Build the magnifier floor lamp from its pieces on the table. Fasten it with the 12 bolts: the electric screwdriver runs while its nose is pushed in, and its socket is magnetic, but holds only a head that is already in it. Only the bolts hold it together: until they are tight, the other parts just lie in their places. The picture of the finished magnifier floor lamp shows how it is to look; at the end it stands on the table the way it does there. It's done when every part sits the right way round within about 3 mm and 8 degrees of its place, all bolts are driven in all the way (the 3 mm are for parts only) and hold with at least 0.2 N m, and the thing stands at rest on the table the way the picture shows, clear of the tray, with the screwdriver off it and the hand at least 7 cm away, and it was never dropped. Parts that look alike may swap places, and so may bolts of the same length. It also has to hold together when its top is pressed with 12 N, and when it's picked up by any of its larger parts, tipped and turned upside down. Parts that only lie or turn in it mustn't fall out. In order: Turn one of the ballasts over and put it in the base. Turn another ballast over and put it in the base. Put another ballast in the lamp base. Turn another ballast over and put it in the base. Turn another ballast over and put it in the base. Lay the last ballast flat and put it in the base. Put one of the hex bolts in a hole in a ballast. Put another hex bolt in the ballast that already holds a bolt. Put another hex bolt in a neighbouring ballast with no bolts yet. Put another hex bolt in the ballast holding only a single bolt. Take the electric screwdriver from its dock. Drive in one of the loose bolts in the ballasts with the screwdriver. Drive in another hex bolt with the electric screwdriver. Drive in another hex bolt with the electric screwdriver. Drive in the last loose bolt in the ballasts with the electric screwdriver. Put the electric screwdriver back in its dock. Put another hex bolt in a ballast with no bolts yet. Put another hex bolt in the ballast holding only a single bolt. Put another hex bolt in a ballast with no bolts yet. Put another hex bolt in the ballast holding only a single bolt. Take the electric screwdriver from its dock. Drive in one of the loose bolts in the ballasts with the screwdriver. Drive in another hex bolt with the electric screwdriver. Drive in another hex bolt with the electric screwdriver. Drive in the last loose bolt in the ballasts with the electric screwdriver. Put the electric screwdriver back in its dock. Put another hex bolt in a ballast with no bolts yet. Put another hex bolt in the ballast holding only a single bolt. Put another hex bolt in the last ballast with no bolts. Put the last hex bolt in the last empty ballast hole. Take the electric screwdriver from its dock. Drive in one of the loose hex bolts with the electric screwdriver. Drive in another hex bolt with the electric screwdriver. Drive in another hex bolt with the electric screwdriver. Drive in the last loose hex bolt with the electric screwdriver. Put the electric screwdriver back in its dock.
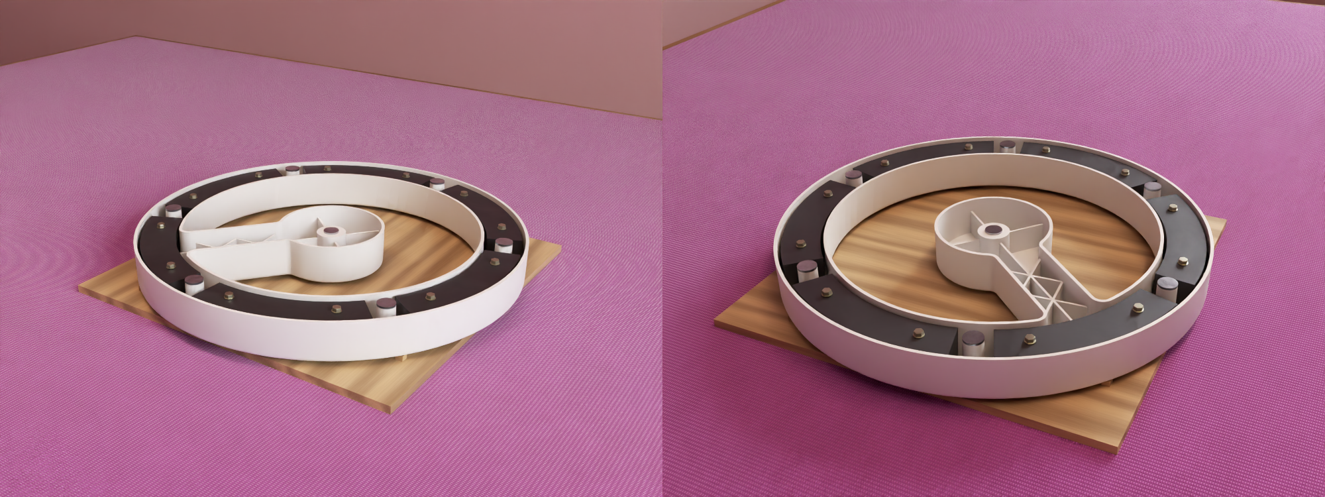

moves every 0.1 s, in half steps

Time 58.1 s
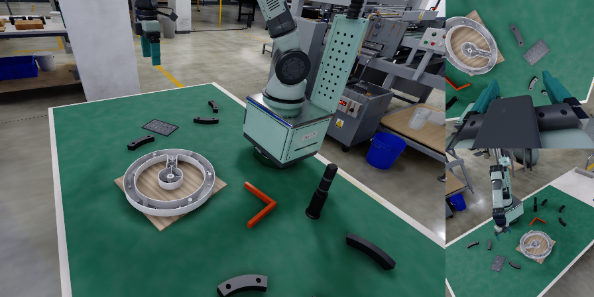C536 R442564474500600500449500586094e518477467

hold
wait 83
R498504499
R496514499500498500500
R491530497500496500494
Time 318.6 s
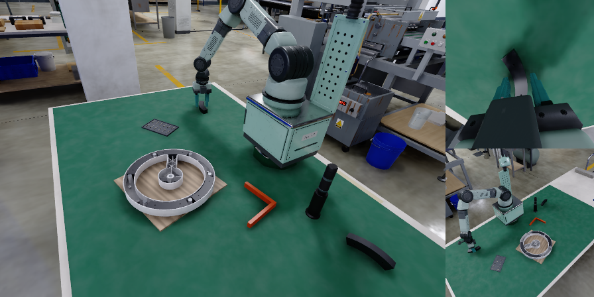C536 R483647557500600500403500476044e526521538

R500500500500500500460
R500500500500500500460
R500500500500500500460
hold
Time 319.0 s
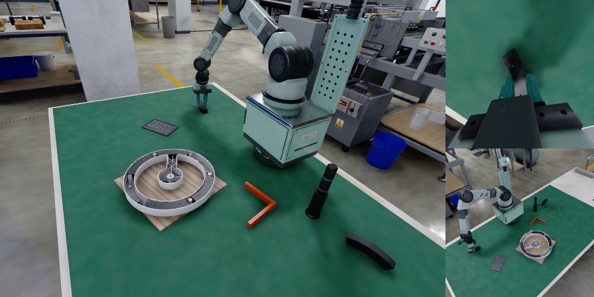C536 R483647557500600500403500476028e526521538

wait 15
R501498498
R499494497
R497486490
R493476478
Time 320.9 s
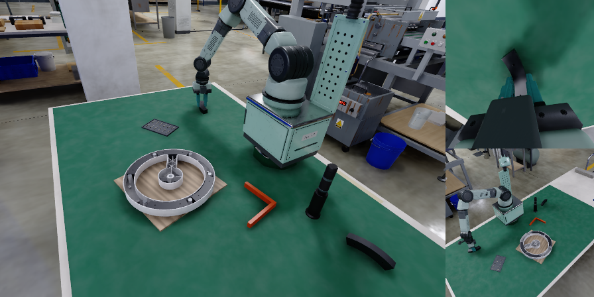C536 R483646556500600500403500476028e525520538

R489470460500498500500
R483466441500496500500
R478468424501494498500
R476474413501494498500
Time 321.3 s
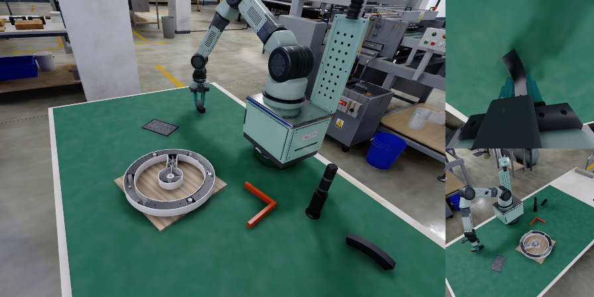C536 R480640544500600500403500474028e521512531

R475480404498494499500
R475482404498494499500
R472482401500492500500
R472482401500492500500
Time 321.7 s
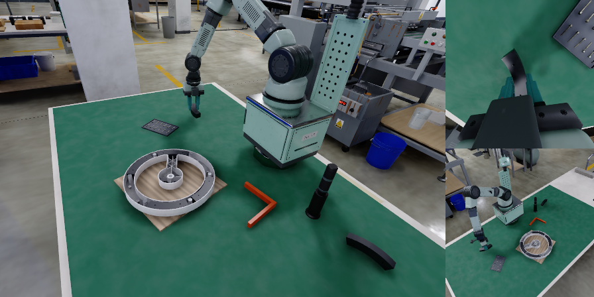C536 R474636523500600500405500469028e512506519

R474484401500494500500
R472484401500494500500
R472486401500494500500
R473486403500494500500
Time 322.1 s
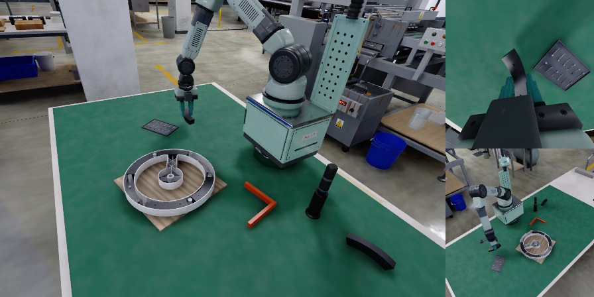C536 R468634502500600500406500465028e504502505

R476488402498494499500
R475490399498492499500
R476492402500492500500
R476490402500494500500
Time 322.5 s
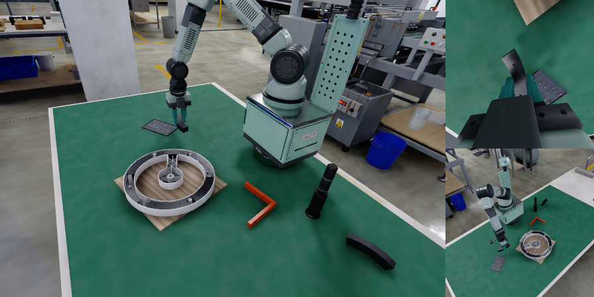C536 R463632481500600500408500460028e498501492

R475490399500494500500
R474492401500494500500
R476496402500494500500
R474496401498492499500
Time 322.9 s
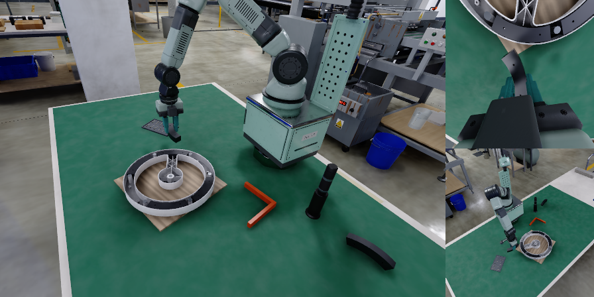C536 R457631459500600500410500456028e493501478

R474496401498492499500
R474498401500494500500
R474498401500494500500
R475498399500494500500
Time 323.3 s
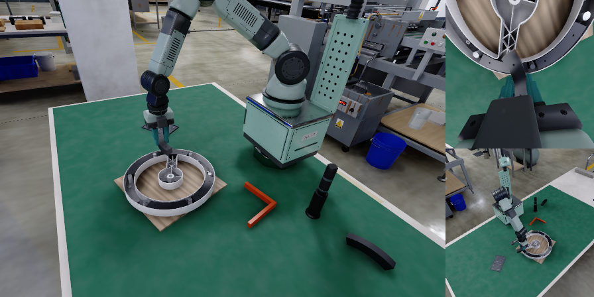C536 R451631438501600500413500452028e489506466

R473500403499494502500e482528449
R474502401499492502500
R473502399500492500500
R475502399500494500500
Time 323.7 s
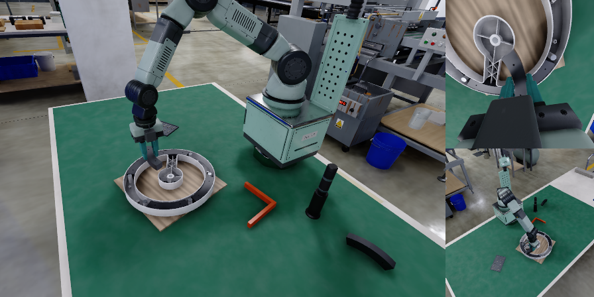C536 R446632417500600500415500447028e485512454

R475506404500494500500
R473506403497494501500
R474506408497494501500
R477506422500496500500
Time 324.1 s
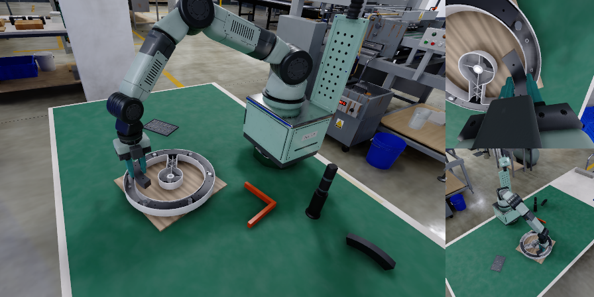C536 R440634397500600500417500444028e483522442

R486506440500496500500
R492504459
R494500476
hold
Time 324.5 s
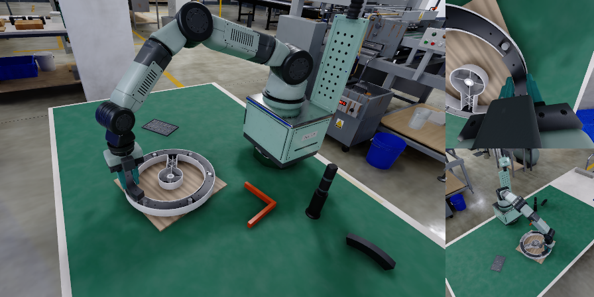C536 R438635387500600500418500442028e482528436

hold
hold
hold
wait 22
R500498500500498500500
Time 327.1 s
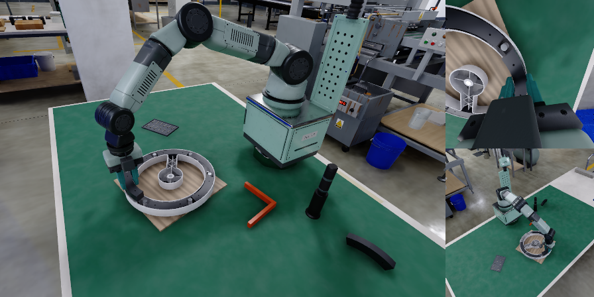C536 R438635387500600500419500442028e482528435

hold
R501502503500498500500
R501504503
R499508502
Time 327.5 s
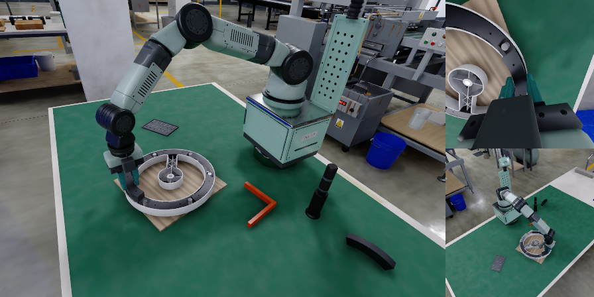C536 R438636387500600500419500441028e482528436

R500508500
R500508500
R500508500
R500508500
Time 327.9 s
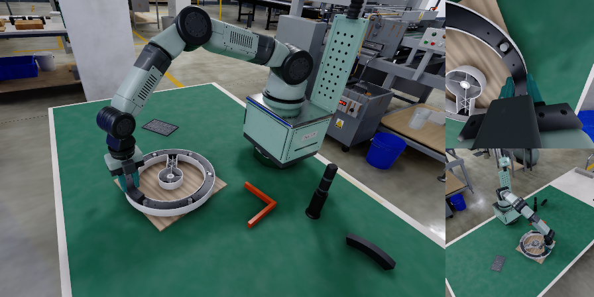C536 R438639387500600500419500441028e482530435

R500508500
R500508500
R500506500
hold
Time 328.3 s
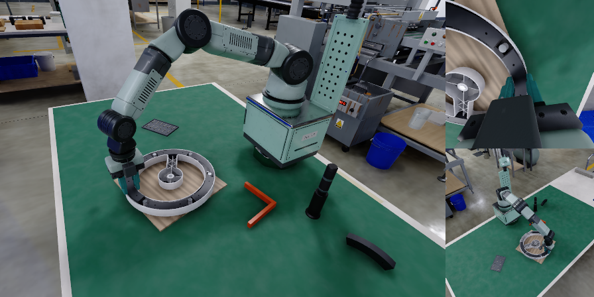C536 R438641387500600500419500441028e481532435

R500500500
hold
hold
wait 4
R500496500500500500515
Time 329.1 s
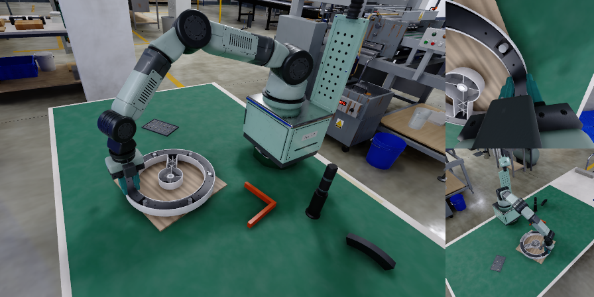C536 R438641387500600500419500441028e481532435

R500500500500500500514
hold
R502500501
hold
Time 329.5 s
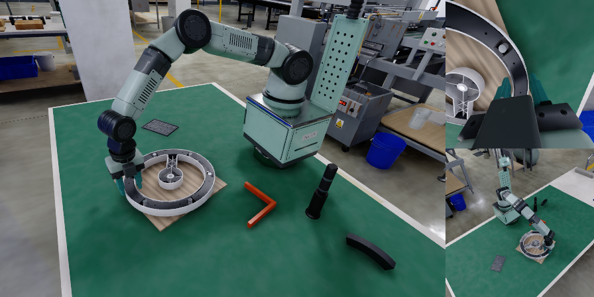C536 R438641387500600500419500441042e481532435

hold
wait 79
R500496500
R504490499
R517482495503500499500
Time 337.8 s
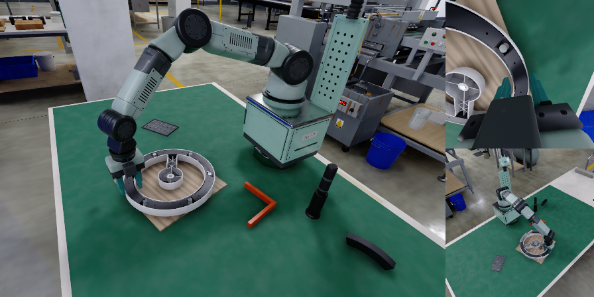C536 R438640387500600500419500441042e481531435

R531476490503498499505
R553474483503498497500
R571476481504498495503
R587478476505498493500
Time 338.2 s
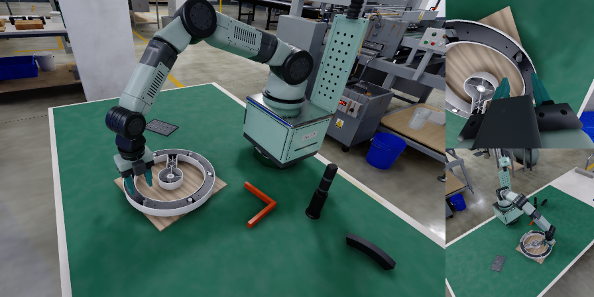C536 R449635384502600502420503440047e485523432

R597482473505498491500
R597486473505498491500
R600484470505498493503
R598486471505498493500
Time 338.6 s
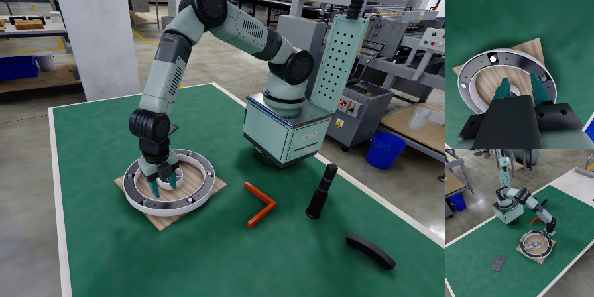C536 R469631378507600505421509439045e491516427

R601486473505496491504
R599486474507498492500
R601486473507498492500
R597490473505498493500
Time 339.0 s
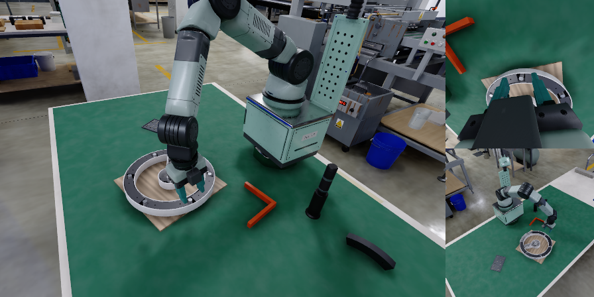C536 R490628372512599510423516438049e498511420

R601492473505496493503e525492471
R598492471506496494500
R600492470507498492500
R602494471505498491500
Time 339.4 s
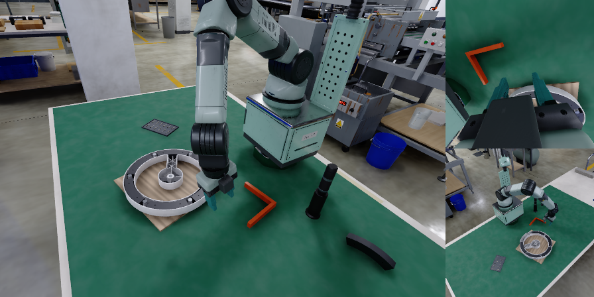C536 R512627366517598514425522438052e505509412

R601496473505498491500
R597498473505498493500
R598500471506498494504
R598500471506498494500
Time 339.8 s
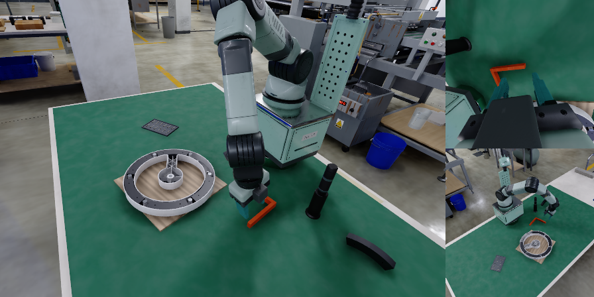C536 R533626360521596519427528437052e512510404

R599500472505498491505
R599500472505498491500
R598500471505498493500
R600502470505496493500
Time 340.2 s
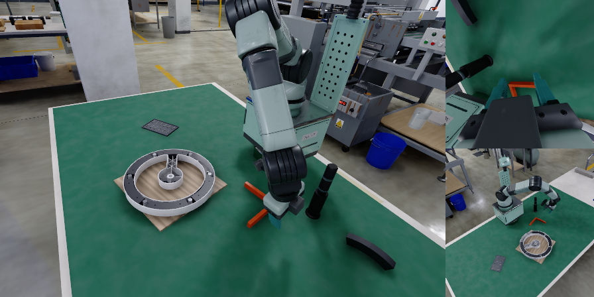C536 R554626354526594523430535438057e520514395

R599502472506496494503
R599504472506498494500
R602504471505498493500
R599506472505498493500
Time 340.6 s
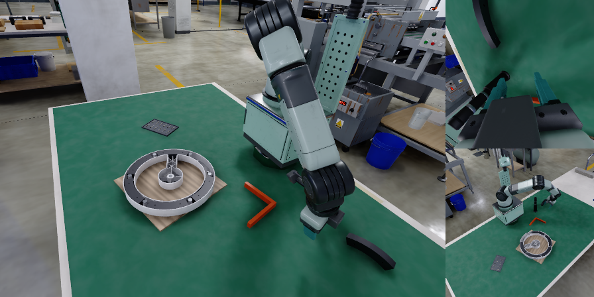C536 R575627348530591528433541438060e531519387

R599508472505498493503
R595510473506498494500
R597508473506498494500
R587508478505498493500
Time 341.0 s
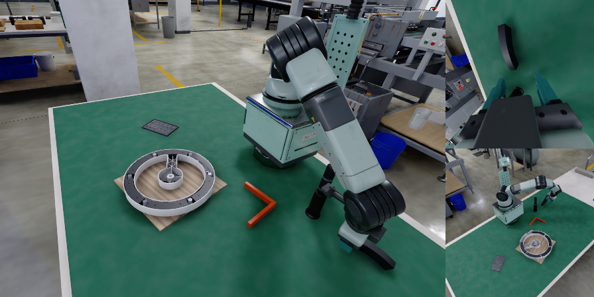C536 R596629342533589532436546439063e543528379

R571508481504498495500
R552508485
R533506491501500498500
R517504495
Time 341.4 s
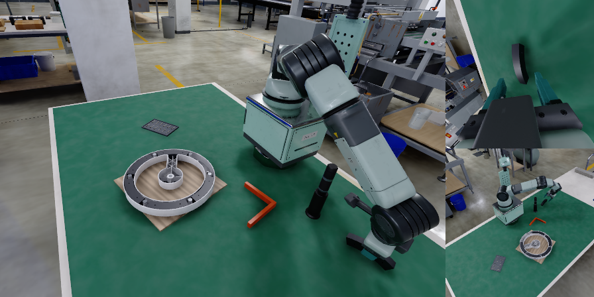C536 R608630339535587535438549439063e551534375

R505502498501500498500
hold
hold
hold
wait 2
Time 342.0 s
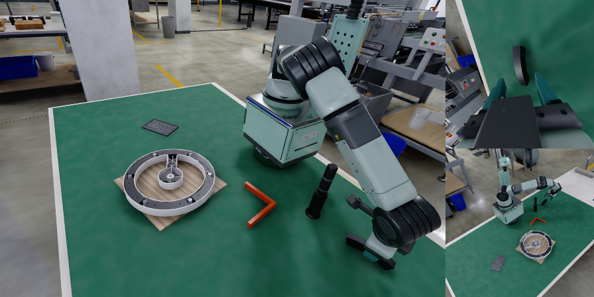C536 R608631339536587535438550439063e551534375

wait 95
R501500503497500501503
R503504503494500504500
R506510506490500511492
R509516510483500517500
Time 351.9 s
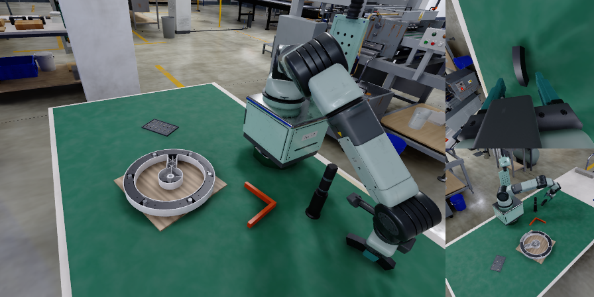C536 R609632339532589531436545437066e552532376

R510518512479500522484
R512520513476500525500
R512520513476500525493
R512518513476500525500
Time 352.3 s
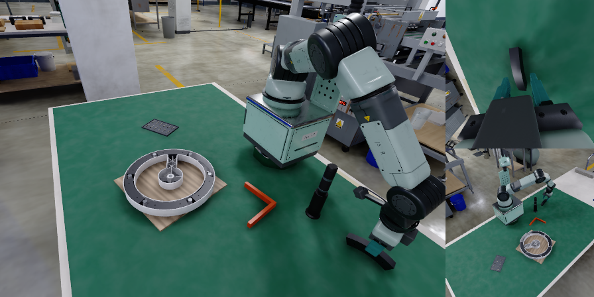C536 R612636342516597516431522431044e564522378

R510520512477500523496
R511524510480500520500
R506526506484500514500
R503526503491500507500
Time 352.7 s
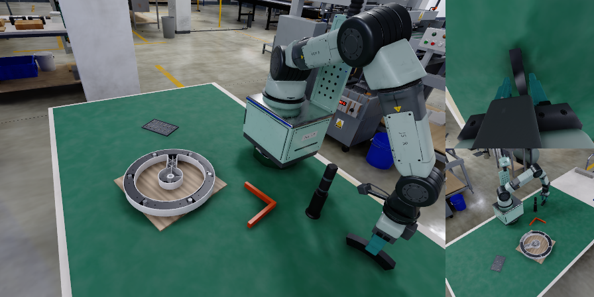C536 R614641344502600501429502430040e579518381

R501522503
R500516500499500502500
R500508500
hold
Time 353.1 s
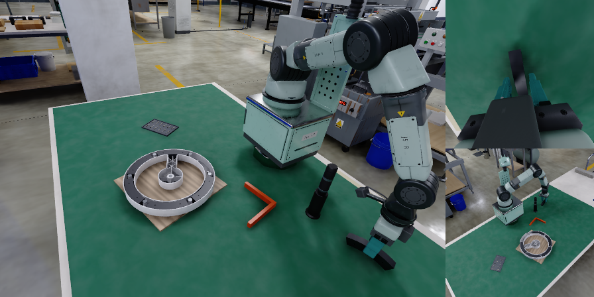C536 R614644344500600500429500430040e582520381

hold
R500500500500500500460
hold
hold
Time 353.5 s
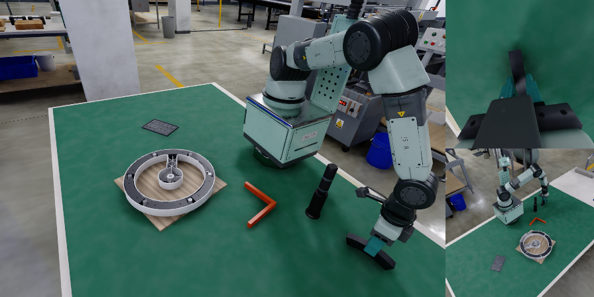C536 R614644344500600500429500430023e582520381

hold
hold
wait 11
Re483504494
Re467510490
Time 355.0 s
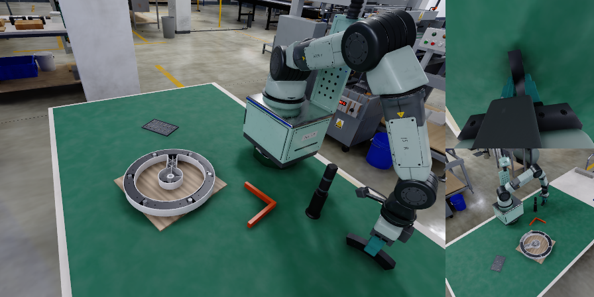C536 R614644344500600500429500430023e581520380

Re462514488
Re465514490
R501498503497500501500
R501494503494500504500e507492505
